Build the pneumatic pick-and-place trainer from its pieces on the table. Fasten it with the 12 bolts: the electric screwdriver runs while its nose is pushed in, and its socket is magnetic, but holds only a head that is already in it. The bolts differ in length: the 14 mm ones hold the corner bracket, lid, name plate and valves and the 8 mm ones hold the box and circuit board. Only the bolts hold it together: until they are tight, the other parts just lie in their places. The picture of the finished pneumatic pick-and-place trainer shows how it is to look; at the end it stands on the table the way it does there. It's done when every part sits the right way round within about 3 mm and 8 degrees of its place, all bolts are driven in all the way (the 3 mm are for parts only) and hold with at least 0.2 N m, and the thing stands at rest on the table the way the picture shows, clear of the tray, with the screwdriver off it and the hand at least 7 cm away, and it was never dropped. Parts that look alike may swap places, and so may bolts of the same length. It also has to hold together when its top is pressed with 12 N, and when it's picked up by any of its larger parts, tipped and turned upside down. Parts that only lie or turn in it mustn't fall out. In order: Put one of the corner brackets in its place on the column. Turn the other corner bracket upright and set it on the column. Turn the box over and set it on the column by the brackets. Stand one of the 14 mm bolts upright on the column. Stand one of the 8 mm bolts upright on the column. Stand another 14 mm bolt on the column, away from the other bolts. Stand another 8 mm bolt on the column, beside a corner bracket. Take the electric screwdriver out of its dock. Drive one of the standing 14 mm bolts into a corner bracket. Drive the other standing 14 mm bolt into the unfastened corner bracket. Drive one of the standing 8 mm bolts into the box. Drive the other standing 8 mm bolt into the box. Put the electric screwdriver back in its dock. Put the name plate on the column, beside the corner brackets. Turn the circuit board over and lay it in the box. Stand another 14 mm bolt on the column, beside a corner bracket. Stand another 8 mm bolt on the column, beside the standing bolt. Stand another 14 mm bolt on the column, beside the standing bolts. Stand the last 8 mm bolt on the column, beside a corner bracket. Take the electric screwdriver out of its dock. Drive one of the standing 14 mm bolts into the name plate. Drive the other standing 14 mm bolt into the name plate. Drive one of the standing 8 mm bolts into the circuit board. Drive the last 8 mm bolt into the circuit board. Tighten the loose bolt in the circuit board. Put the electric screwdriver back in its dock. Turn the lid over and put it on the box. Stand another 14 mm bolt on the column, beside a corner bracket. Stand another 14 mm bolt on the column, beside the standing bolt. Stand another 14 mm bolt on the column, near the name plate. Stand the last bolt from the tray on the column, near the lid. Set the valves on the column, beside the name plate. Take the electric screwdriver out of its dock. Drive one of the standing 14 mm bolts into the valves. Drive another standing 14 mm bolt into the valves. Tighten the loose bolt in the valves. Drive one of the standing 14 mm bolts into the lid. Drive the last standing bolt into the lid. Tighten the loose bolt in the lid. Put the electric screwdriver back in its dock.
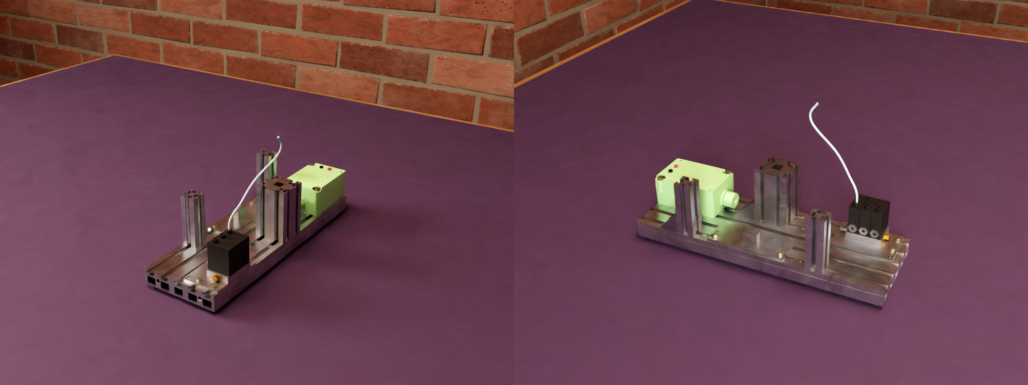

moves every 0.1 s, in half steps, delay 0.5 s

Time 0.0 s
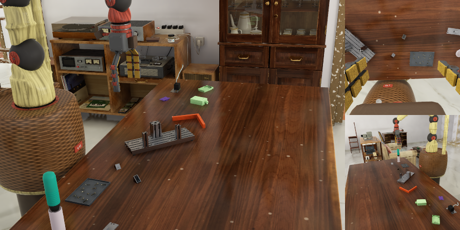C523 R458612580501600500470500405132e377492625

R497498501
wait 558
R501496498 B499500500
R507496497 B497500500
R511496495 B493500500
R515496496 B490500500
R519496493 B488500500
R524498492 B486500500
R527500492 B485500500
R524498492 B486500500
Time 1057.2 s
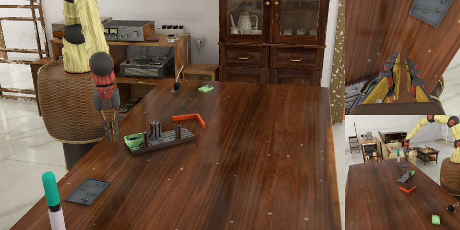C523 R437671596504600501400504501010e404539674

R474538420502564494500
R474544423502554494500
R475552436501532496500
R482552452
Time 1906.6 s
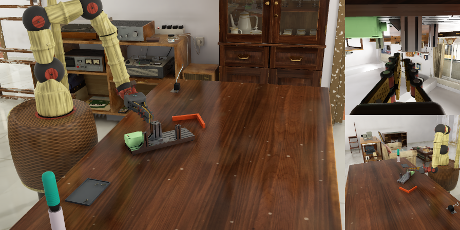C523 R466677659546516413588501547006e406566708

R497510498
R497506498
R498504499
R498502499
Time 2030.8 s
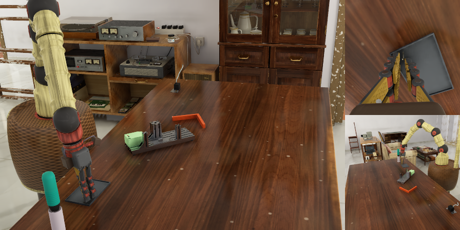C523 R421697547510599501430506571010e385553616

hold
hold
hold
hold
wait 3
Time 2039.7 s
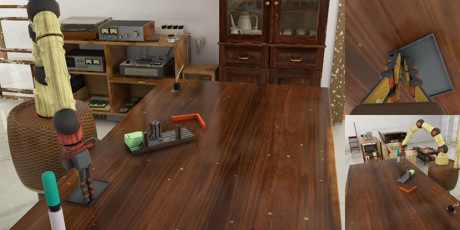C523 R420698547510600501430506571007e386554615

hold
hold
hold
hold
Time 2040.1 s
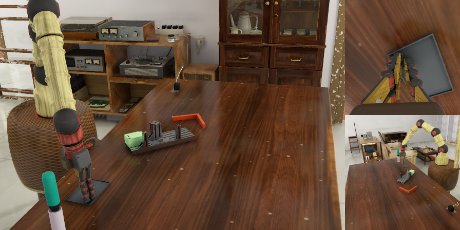C523 R420698547510600501430506571006e386554615

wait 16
R499482502
R499462502
R512444518506500492500
R533438544515502481500
R551442565525506469500
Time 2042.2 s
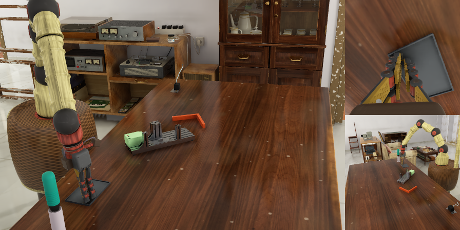C523 R420698547510600501430506571006e386554615

R561448574535508458500
R567458580539508452500
R570462582541508448500
R571466585541508448500
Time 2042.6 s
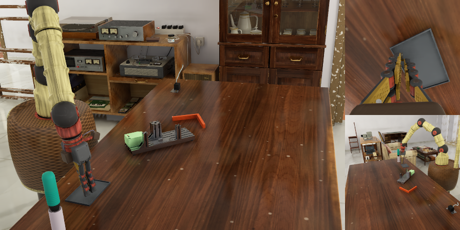C523 R425688552518598507431507572006e384549619

R569466584543508447500
R566468589543510447500
R565470591541510448500
R564474595541510448500
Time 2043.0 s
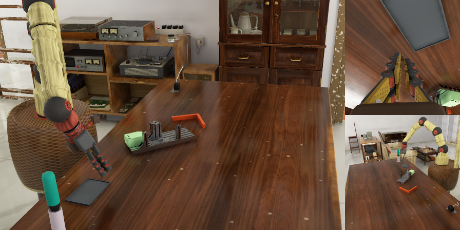C523 R438680568549582529438508578006e380549619

R564480595541508448500
R560484595539508449500
R553490597534508456500
R542496595525506469500
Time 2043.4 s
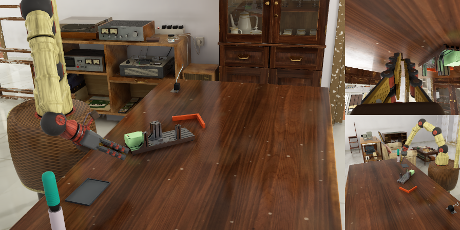C523 R450675583572554543445506583006e380554615

R530502589
R514506567503502495500
R500510540
R493508517
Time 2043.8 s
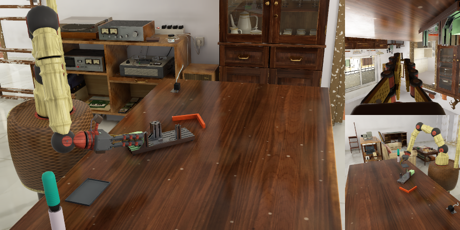C523 R464672605587513548452500588006e387566610

R496504507
hold
hold
hold
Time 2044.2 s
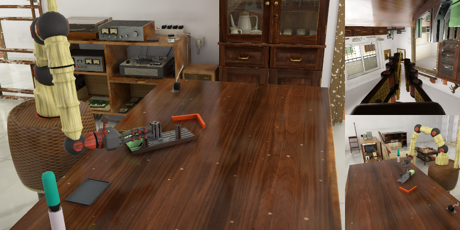C523 R467674616588508547453500588006e392569612

hold
hold
hold
hold
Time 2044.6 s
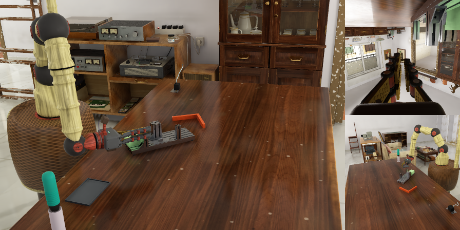C523 R467675616588508547453499588006e393569612

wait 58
R495496511
R490498527502500501500
R482498541
R478498548502500501500
R477500545503500499500
R482508534503500499500
R488512521502500501500
hold
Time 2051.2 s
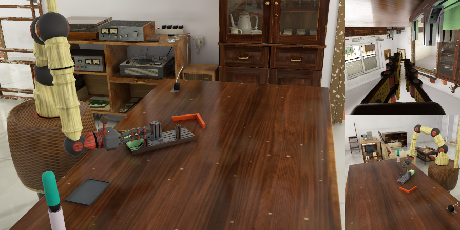C523 R465675621588508547453498588006e392568613

hold
hold
hold
hold
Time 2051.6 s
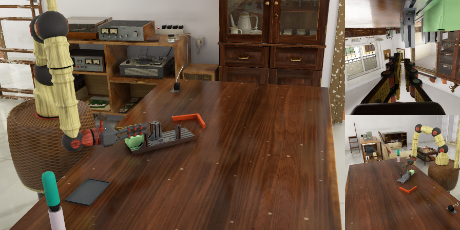C523 R462676627588507547453497588006e392569613

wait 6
R499496504
hold
hold
hold
hold
hold
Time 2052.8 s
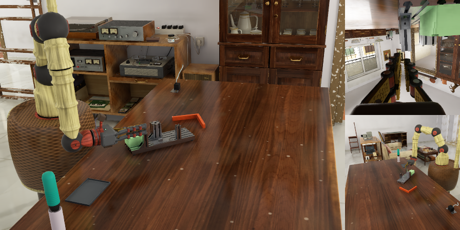C523 R461677628588508547453497588006e392569613

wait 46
R498498503
hold
hold
hold
hold
hold
hold
hold
hold
hold
hold
hold
R498496503500500500507
hold
hold
hold
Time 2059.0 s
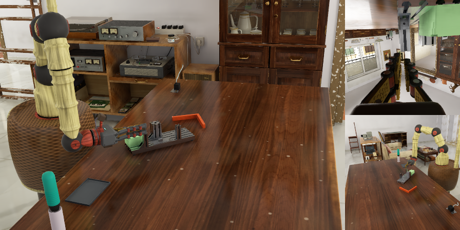C523 R461677628588508547453497588000e392569613

hold
hold
hold
hold
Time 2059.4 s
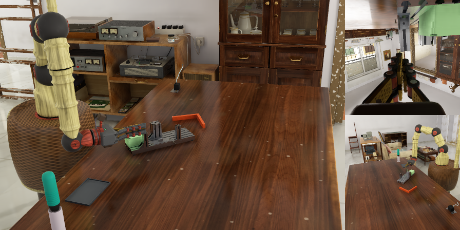C523 R461677628588508547453497588000e392569613

hold
hold
hold
hold
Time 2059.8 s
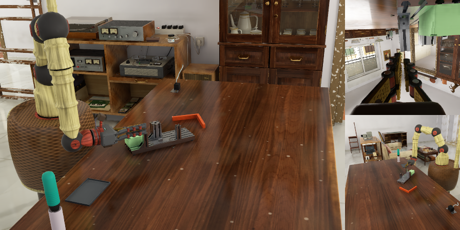C523 R461677628588508547453497588004e392569613

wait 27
R501498503
R501500503
R499496502
hold
hold
hold
hold
hold
hold
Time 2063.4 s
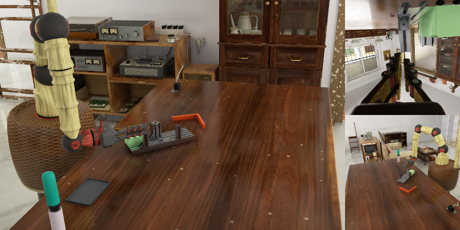C523 R461677628588508547453497588004e392569613

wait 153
R497496501
R493486496
R492474490498500499500
R502470489489498498500
R518474495476498496500
R523484501457496493500
R519492503439492491504
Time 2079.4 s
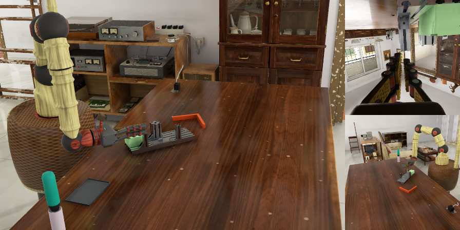C523 R461676628588508547453496588004e391568614

R515494503430488490500
R515494503428486489500
R517498504428482489500
R516500505430480490500
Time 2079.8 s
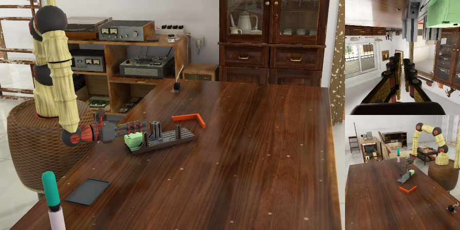C523 R464671626587515546452518586004e391562619

R516500505432478491500
R516498505432474491500
R516498505433472492500
R516498505433470492503
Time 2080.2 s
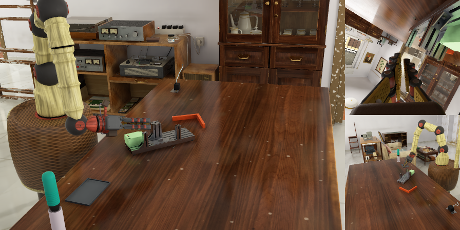C523 R468671627584531544446560560006e390554628

R514500504435466493500
R513500506437464494500
R513502506438462495500
R513500506440460494500
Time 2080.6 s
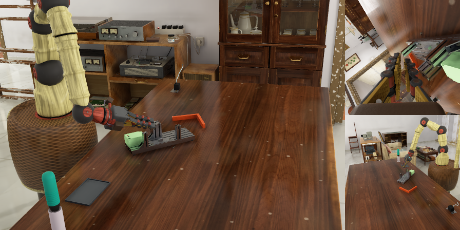C523 R471671628579546541444582515006e389548638

R514500504441456495500
R512502503443454496500
R514502504445454497500
R513502506448452499500
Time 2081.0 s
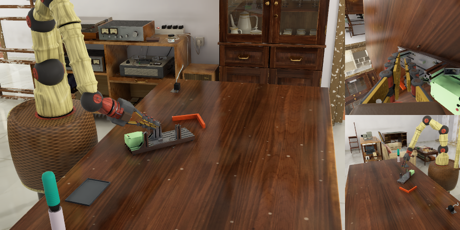C523 R474671629571560537451579463008e389544647

R513500506450450500500
R514502504450446500500
R511504505451444501500
R512502503455444503500
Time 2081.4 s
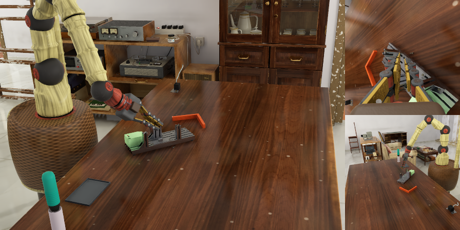C523 R477672630563571532470560426008e389542654

R511500502457442503500
R512502503459440504500
R512504503462440506500
R512502503464438507500
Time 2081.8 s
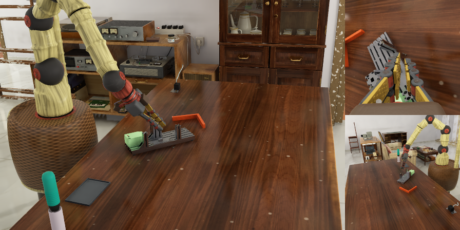C523 R480674632551582527503529404008e391540658

R511502505466436508500
R510502507469436511500
R513502506471436512500
R511502505473434511500
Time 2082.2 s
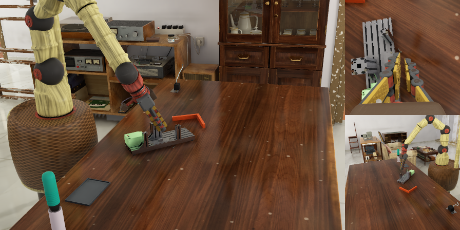C523 R482675633538590521543502410008e395540661

R511504505477432513500
R509506504478432514500
R511506502482432517500
R511508505485434516500
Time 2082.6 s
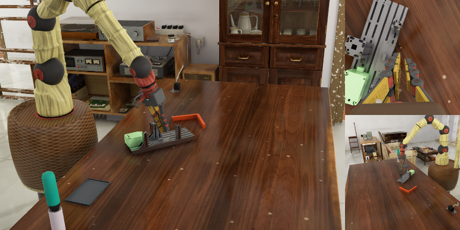C523 R484677633523596514579489440008e400541662

R522516507488450514500
R531526511493470507500
R522532510498486503500
R505528503
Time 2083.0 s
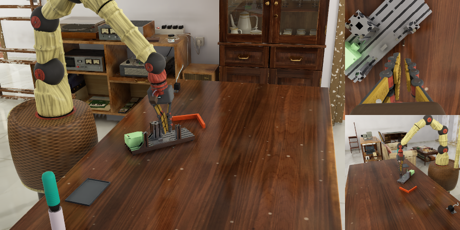C523 R486679634506600505600494493008e408543664

R496514499
R496502499
hold
hold
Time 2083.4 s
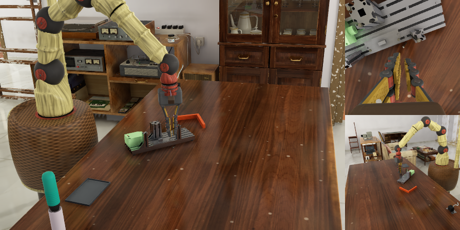C523 R491684635500600502599500513008e416548664

hold
hold
hold
hold
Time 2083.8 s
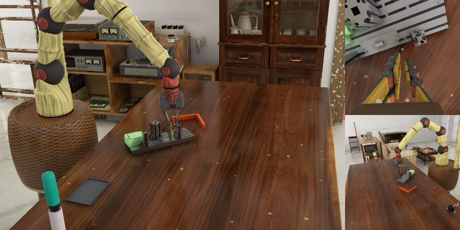C523 R491686635500600502599500513008e417549664

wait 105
R496512499
R494538498500502500500
R495552497
R496542495500502500500
R498526496
R497518498
R498512499
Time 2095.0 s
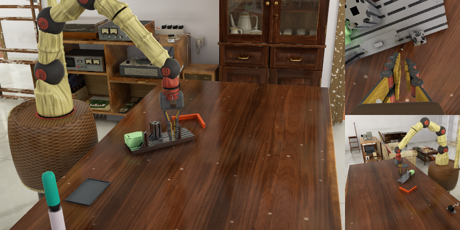C523 R491689635500600502599500513008e418551663

hold
hold
hold
hold
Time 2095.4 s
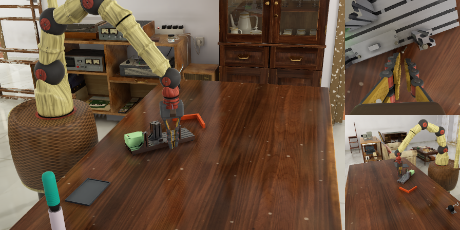C523 R491696634500600502599500512008e422554661

hold
hold
hold
hold
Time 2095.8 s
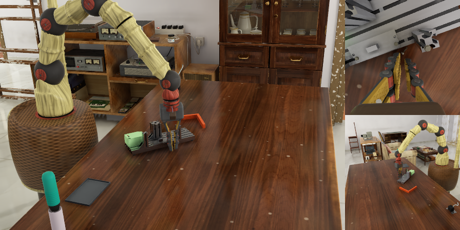C523 R491698634500600502599500512008e422555661

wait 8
R497498501
R499500502
R498502503
R499504502
R497504501
R498502499
R498502499
R498502499
R497502501
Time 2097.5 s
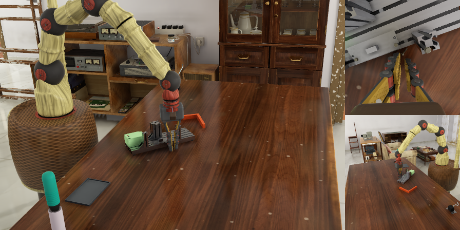C523 R491699635500600502599500512008e422555661

R498502499
R498504499
R498496499
hold
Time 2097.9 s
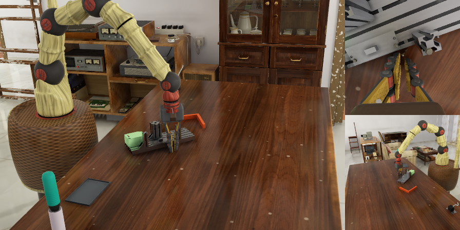C523 R491700635500600502599500512008e423556661

hold
R497498501
hold
hold
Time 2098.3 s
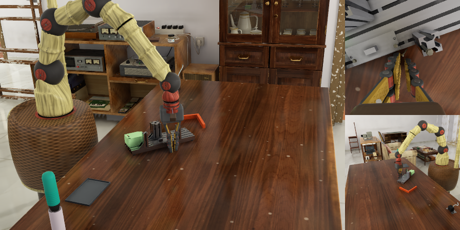C523 R491700635500600501599500512008e423556661

hold
hold
hold
hold
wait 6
